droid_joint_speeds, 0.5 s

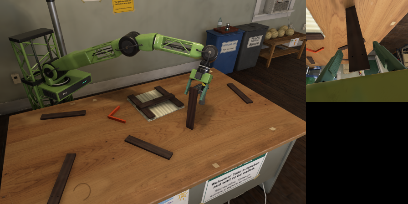R joints -10 64 32 -30 95 111, 1124 69 235, -10 -52 -85, 98 -18 0, 88. Torso joints 569. Base. Camera 1425 -923 876, -41 72 -56, 87 49 -1

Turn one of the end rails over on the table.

[-0.03, 0.06, -0.10, -0.18, 0.11, -0.02, 0.11, 0.000, 0.000, 0.000, 0.000]
